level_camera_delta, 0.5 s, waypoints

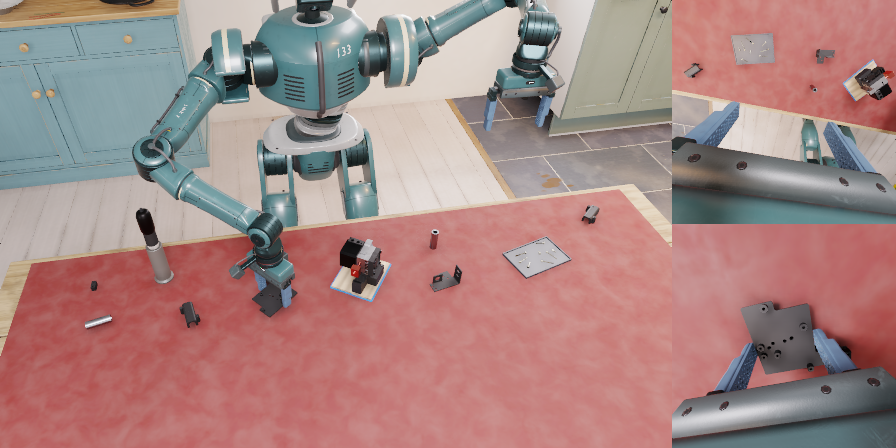R -164 1009 852, 0 100 0, -77 0 64, 74. L 383 644 1028, -2 100 -2, -99 -2 -16, 110. Base. Camera 1029, -1 68 74, 100 1 0

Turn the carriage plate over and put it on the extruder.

R511434510500497484490 L402542502467526540500
